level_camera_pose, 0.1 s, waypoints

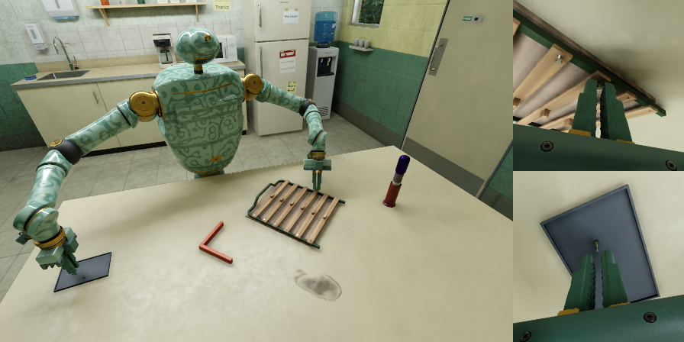R -595 655 472, 0 100 1, -19 -1 98, 9. L 237 653 843, -4 87 -50, 100 0 -8, 6. Base. Camera 692, -2 55 83, 100 3 0
R351664368500600501481499598009 L559663461496587450600500492006 B500500500

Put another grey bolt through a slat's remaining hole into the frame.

R351664368500600501480499598009 L559663461496587450600500492005
